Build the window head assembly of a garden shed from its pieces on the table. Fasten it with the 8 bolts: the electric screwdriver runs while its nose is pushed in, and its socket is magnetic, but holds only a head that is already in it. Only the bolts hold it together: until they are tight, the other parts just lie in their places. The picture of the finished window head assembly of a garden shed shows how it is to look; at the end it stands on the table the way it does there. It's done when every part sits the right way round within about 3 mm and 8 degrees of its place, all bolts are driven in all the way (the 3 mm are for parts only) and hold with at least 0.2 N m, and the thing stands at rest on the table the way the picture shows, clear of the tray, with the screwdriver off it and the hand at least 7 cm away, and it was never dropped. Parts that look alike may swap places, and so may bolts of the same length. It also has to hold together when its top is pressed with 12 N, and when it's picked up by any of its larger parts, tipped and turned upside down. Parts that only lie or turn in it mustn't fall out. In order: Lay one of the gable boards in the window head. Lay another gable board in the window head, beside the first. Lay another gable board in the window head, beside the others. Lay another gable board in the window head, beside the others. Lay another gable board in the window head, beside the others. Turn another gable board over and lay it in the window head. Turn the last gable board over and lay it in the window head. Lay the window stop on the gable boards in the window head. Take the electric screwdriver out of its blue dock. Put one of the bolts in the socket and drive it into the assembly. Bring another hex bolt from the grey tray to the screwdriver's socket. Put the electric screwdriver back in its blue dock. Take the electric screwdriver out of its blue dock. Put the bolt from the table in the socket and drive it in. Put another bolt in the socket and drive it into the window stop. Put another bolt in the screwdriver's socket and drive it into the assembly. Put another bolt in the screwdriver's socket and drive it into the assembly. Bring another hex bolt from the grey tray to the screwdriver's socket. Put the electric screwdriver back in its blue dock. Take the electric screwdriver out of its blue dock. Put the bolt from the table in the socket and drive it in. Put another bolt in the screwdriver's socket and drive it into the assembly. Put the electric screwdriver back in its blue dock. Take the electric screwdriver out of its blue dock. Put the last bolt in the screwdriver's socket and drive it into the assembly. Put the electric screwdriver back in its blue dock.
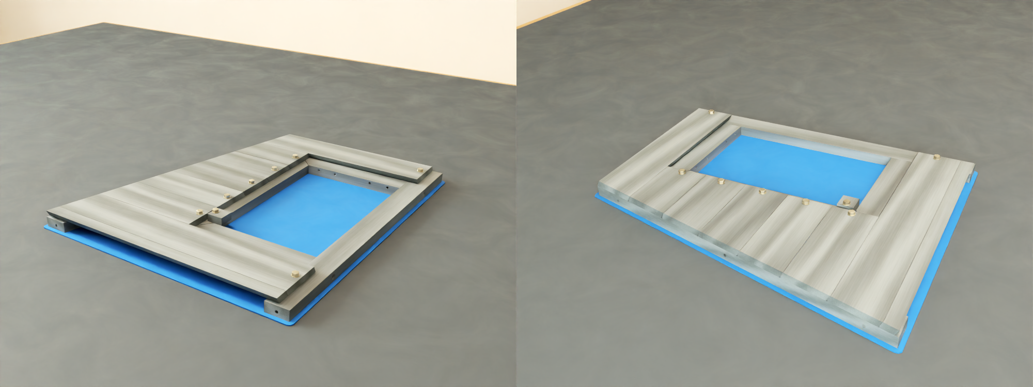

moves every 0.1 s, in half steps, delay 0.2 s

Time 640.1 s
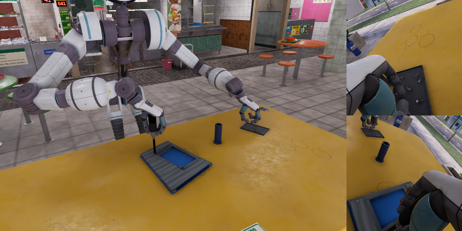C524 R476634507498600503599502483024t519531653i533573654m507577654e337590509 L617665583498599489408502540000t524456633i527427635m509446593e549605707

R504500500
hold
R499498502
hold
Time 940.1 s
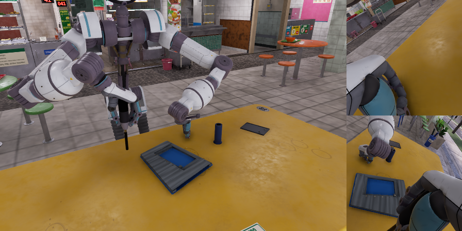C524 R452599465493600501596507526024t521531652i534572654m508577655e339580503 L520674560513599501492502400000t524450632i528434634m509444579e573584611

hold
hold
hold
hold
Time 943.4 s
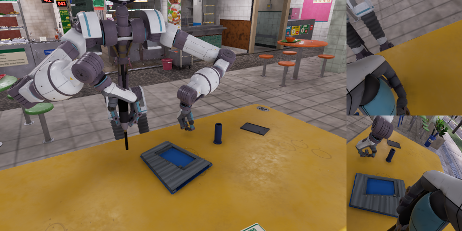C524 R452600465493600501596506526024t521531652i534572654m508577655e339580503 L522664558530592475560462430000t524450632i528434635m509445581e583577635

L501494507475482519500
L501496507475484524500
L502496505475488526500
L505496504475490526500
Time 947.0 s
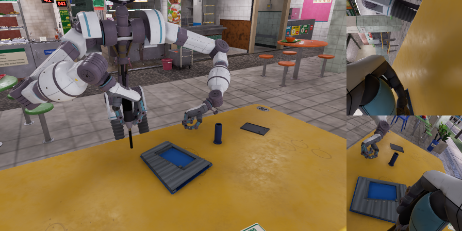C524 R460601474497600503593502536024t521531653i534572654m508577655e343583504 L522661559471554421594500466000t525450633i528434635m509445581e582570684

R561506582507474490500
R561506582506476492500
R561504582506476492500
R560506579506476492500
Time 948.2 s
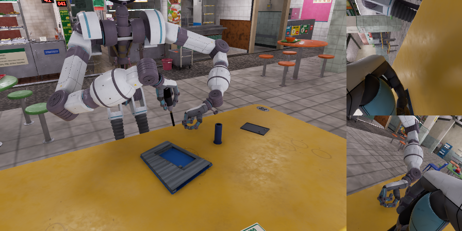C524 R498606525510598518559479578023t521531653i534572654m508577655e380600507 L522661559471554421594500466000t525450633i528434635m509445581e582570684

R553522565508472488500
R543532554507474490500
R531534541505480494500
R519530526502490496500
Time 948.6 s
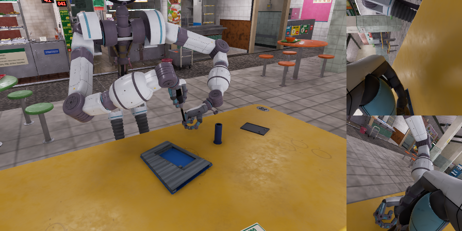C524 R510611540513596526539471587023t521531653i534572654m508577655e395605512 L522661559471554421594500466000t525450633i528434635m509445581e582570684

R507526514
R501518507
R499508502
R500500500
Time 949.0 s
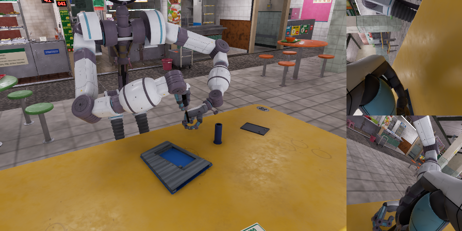C524 R514618546513595528532469589023t521531653i534572654m508577655e398608515 L522661559471554421594500466000t525450633i528434635m509445581e582570684

R500498500
hold
hold
hold
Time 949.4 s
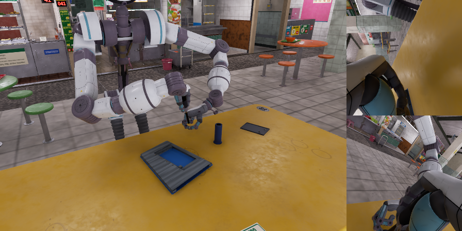C524 R514618546513595528533469589023t521531653i534572654m508577655e397608516 L522661559471554421594500466000t525450633i528434635m509445581e582570684

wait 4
R498502504
R496508509i496482492
R497516512
R502524510
R505526509
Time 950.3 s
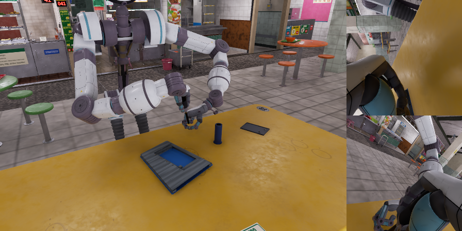C524 R514621548513595528533469589024t521531653i534572654m508577655e397609516 L522661559471554421594500466000t525450633i528434635m509445581e582570684

R505524509
R505518509
R504514506
R503506504 L500498500
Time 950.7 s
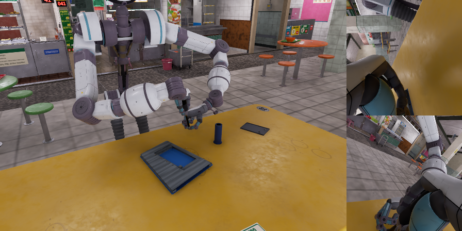C524 R514626549513595528533469589024t521531653i534572654m508577655e397612519 L522661559471554421594500466000t525450633i528434635m509445581e582570684

R501502503
R499500502
hold
hold
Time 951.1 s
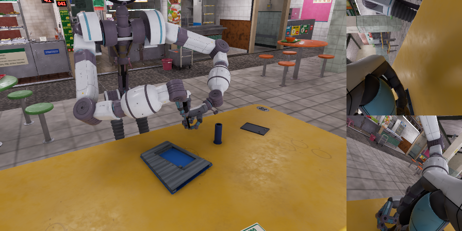C524 R515628550513595528533469589024t521531653i534572654m508577655e397612519 L522660559471554421594500466000t525450633i528434635m509445581e582570684

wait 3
R500500500
hold
R500500500m500482491
hold
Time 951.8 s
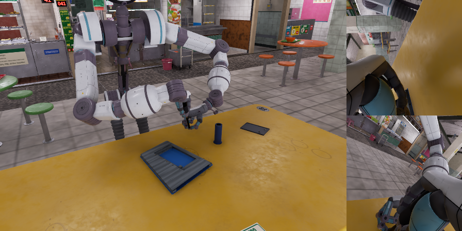C524 R515628550513595528533469589024t521531653i534572654m508577655e397612519 L522661559471554421594500466000t525450633i528434635m509445581e582570684

hold
hold
Rm498483492
R499500502
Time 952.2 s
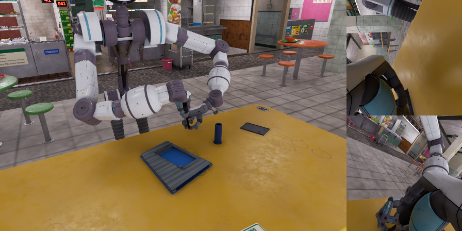C524 R515628550513595528533469589024t522530653i534572654m510577655e397612519 L522661559471554421594500466000t525450633i528434635m509445581e582570684

R501502503
Rm499482491
hold
Ri496482493
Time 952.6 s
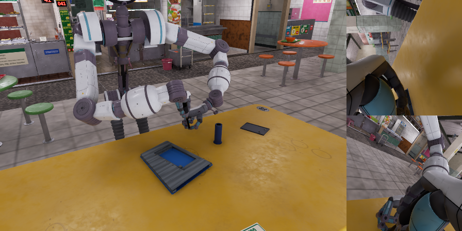C524 R515629550513595528533469589024t521530653i534572654m509577655e397613519 L522661559471554421594500466000t525450633i528434635m509445581e582570684

hold
hold
hold
R498494499
R497490496
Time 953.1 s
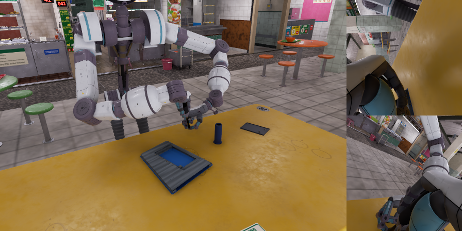C524 R515629550513595528533469589024t521530653i533572654m510577655e397613519 L522661559471554421594500466000t525450633i528434635m509445581e582570684

R495490497i497482492 Li501503498
hold
R497500501
R499504502
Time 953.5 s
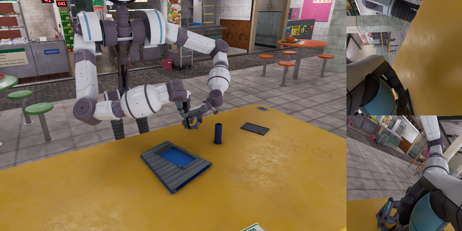C524 R514627550513595528533469589024t521530653i533572654m510577655e396612519 L522660559471554421594500466000t525450633i528434635m509445581e582570684

R500504500
R501502498
R504500497
R505500498 L500502500
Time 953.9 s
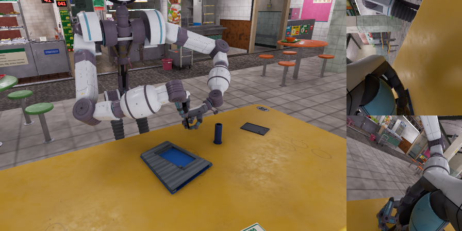C524 R514629550513595528533469589024t521530653i534572654m510577655e396613519 L522660559471554421594500466000t525450633i528434635m509445581e582570684

R505498498
hold
R502496501
R501496503
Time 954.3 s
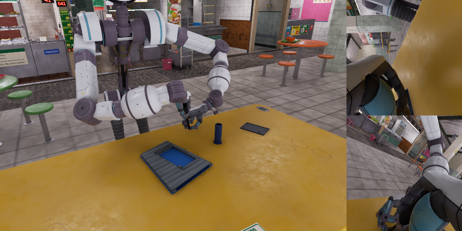C524 R515629550513595528533469589024t521530653i534572654m510577655e397612519 L522661559471554421594500466000t525450633i528434635m509445581e582570684

R500496504 L499498502
R498496504
R496498503
hold
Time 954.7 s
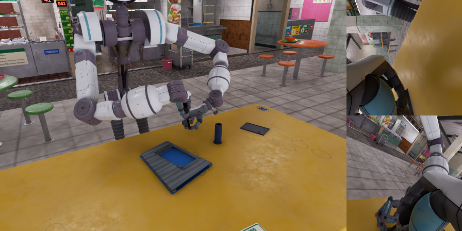C524 R516628550513595528533469589024t521530653i534572654m510577655e397613520 L522661559471554421594500466000t525450633i528434635m509445581e582570684

R497498501
R496498498
hold
hold
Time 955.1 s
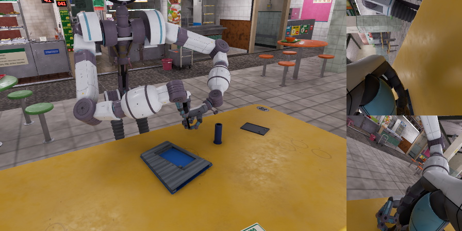C524 R515629551513595528533469589024t521530653i534572654m510577655e397613520 L522661559471554421594500466000t525450633i528434635m509445581e582570684

R501498498
hold
hold
R502498501
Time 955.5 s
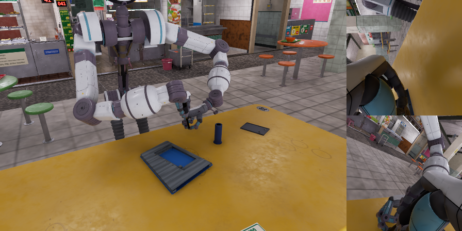C524 R515629550513595528533469589024t521530653i534572654m510577655e397613520 L522661559471554421594500466000t525450633i528434635m509445581e582570684

L500500500
Ri496483493
hold
hold
hold
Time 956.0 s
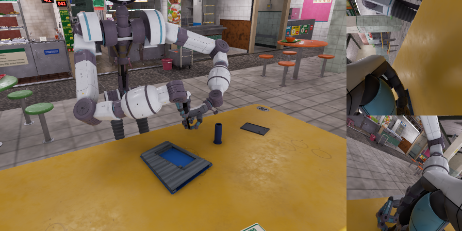C524 R515629550513595528533469589024t521530653i533572654m510577655e397613520 L522661559471554421594500466000t525450633i528434635m509445581e582570684

R497498501
Ri498483493e495496496
hold
hold
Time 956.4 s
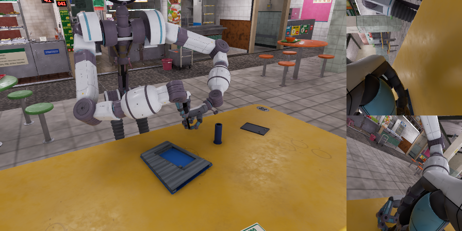C524 R515629550513595528533469589024t521530653i533572654m509577655e396612519 L522661559471554421594500466000t525450633i528434635m509445581e582570684

hold
Ri496483493
hold
hold
hold
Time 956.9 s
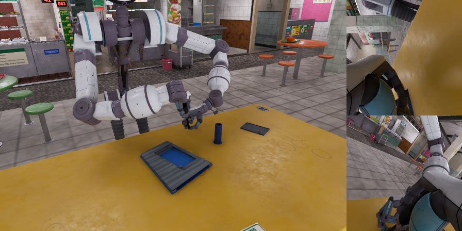C524 R515629550513595528533469589024t521530653i533572654m510577655e396612519 L522661559471554421594500466000t525450633i528434635m509445581e582570684

R502498501
R502500501500502500500
R502498501503514504500
R502498501506528510500
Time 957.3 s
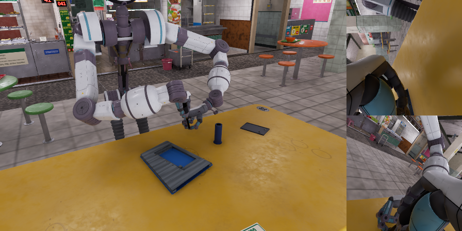C524 R515629550513595528533469589024t521530653i532572654m510577655e396612519 L522661559471554421594500466000t525450633i528434635m509445581e582570684

R502498501507534512500
R504498500506534512500i498483493
R506498501506534512500
R504498500506534512500
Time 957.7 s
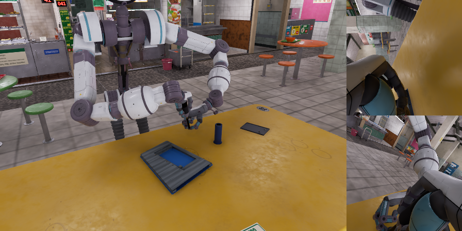C524 R516629551512595530555469577024t521530653i533572654m510577655e392615521 L522661559471554421594500466000t525450633i528434635m509445581e582570684

R503498499506534510500
R503498499506534510500i496483493
R502498501506534512500
R503500499506534512500
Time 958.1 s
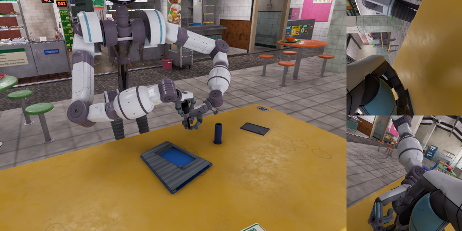C524 R517628550511594532578472556024t521530653i533572654m510577655e386617522 L522661559471554421594500466000t525450633i528434635m509445581e582570684

R504500497506536512500i497483493
R503500499506534512500
R501500498506534510500
R501500498506534510500
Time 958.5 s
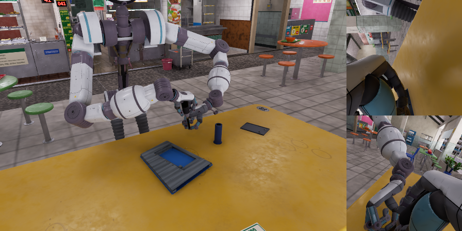C524 R517628550511594534590477536024t521530653i533572654m510577655e382619524 L522661559471554421594500466000t525450633i528434635m509445581e582570684

R501498498506534512500
R502500496506534512500
R502500496506534512500
R502500496506532512500
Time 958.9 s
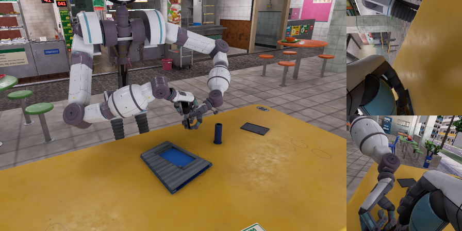C524 R518628550512593536598484510024t521530653i533572654m510577655e380621526 L522661559471554421594500466000t525450633i528434635m509445581e582570684

R502500501502526510500e498504508
R502500501502516505500
R499500502498498499500
R498502504495484496500
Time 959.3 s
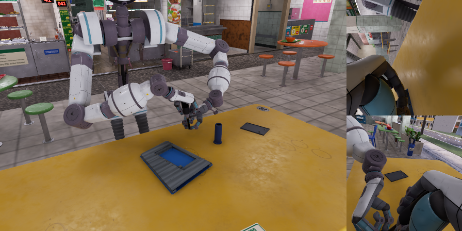C524 R518628549512592537599491491024t521530653i533572654m510577655e379622528 L522661559471554421594500466000t525450633i528434635m509445581e582570684

R499498502495486496500
hold
L500498500
hold
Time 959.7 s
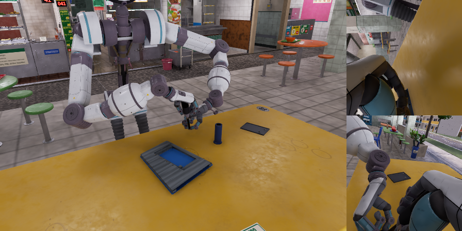C524 R518629549512593536599488499024t521530653i533572654m510577655e379622527 L522661559471554421594500466000t525450633i528434635m509445581e582570684

hold
R500498500
R499496497
R497490496
R496484494
R496478494
R496478494
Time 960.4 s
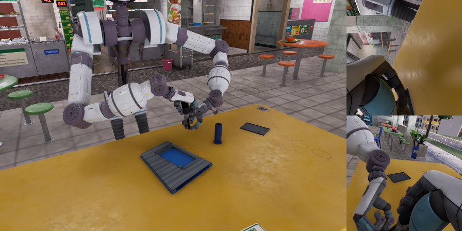C524 R518628549512593536599488499024t521530653i533572654m510577655e379621527 L522660559471554421594500466000t525450633i528434635m509445581e582570684

R498482495 L500502500
R497486496
R498490499
hold
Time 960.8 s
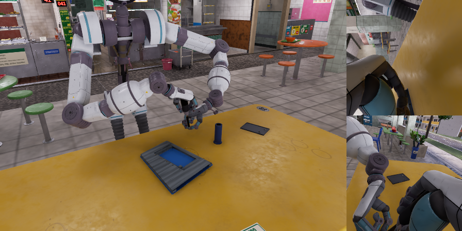C524 R517624548512593536599488499024t521530653i533572654m510577655e379620525 L522661559471554421594500466000t525450633i528434635m509445581e582570684

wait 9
Ri497484494
hold
hold
R498496499499498497500i497484493
R498496499494496495500
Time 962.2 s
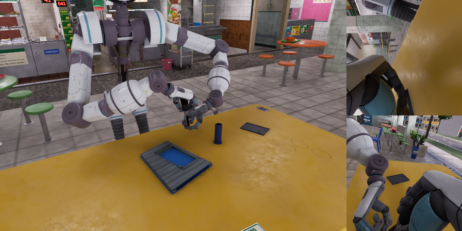C524 R517623548512593536599488499024t521530653i533572654m510577655e379619525 L522661559471554421594500466000t525450633i528434635m509445581e582570684

R497496501487492490500
R496496503484490483500
R493496506480486482500
R490494506476482480500
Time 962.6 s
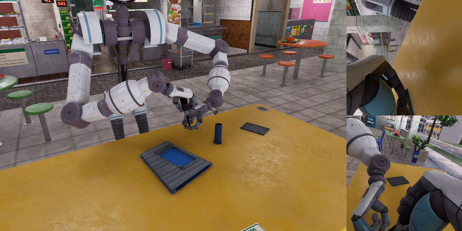C524 R517623547517594529598480505024t521530653i532572654m510577655e377620525 L522661559471554421594500466000t525450633i528434635m509445581e582570684

R492494507474482479500
R494494508476482480500
R495496506475480482500
R495496506475478484500
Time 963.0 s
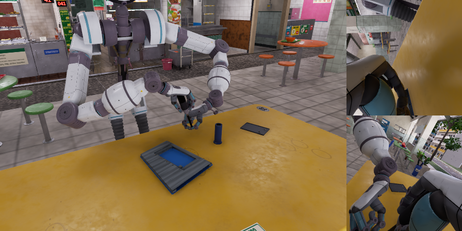C524 R516622548529595515592468523024t521530653i532572654m510577655e371620525 L522661559471554421594500466000t525450633i528434635m509445581e582570684

R497494507476478486500i498484494m498481491
R497494505476476489500
R500494504477472492500
R502494501480470495500m499481490
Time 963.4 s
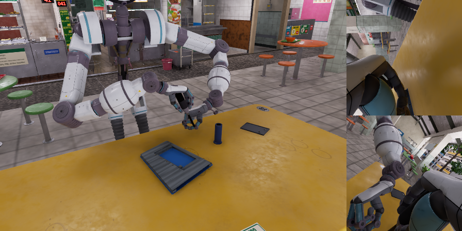C524 R515622549538592503583465544024t521530653i533572654m509577655e369617523 L522661559471554421594500466000t525450633i528434635m509445581e582570684

R502492496485468499500
R501494494489466504500
R498492490496464509500
R496492489501464512500
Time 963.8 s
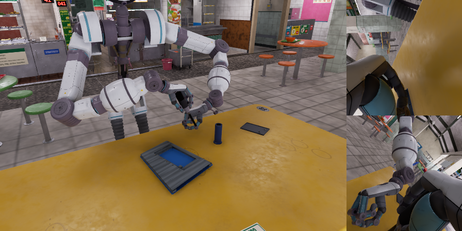C524 R516621549540592500568470567024t522530653i533572654m508577655e372610516 L522661559471554421594500466000t525450633i528434635m509445581e582570684

R497492488507466514500
R497494488510466516500
R495492487513466515500
R495492487516468514500
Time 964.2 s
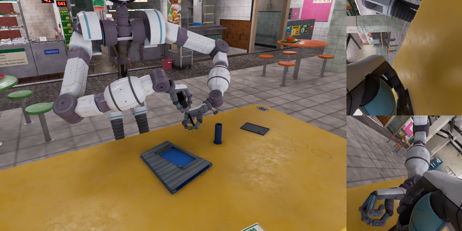C524 R515620547530595512551473582024t522530653i533572654m508577655e381603510 L522661559471554421594500466000t525450633i528434635m509445581e582570684

R494494488516472514500
R494494493516476514500
R497496496511482510500t502531491
R499496497506490505500
